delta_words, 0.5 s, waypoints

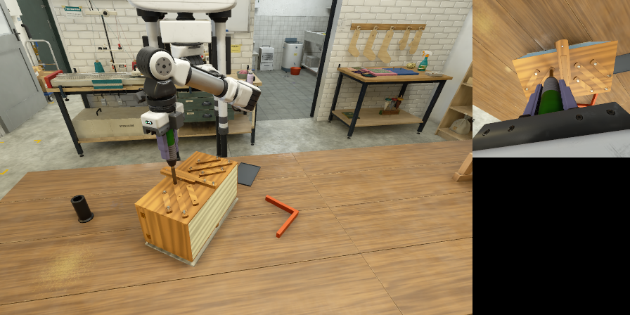R -174 333 551, 0 100 0, 37 0 93, 31. Base. Camera 1380, 1 54 84, 100 -2 0

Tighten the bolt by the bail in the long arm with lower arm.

R right 1 up 18 away 2 tipaway 0 close 31 B500500500
